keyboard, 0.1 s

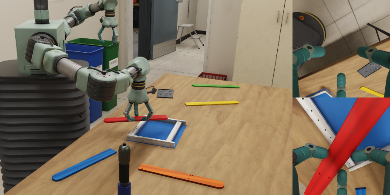R -23 592 1361, 0 100 3, 17 3 -99, 44, tips 0 -33 134, 23 16 132, -24 16 132. L -207 371 2000, 0 100 0, 35 0 94, 64, tips 0 40 142, 35 -20 142, -35 -20 142. Base. Camera 1421, 1 34 94, 100 -2 0

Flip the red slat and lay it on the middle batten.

R> d5 f4 s14 e6 x15 L> x1
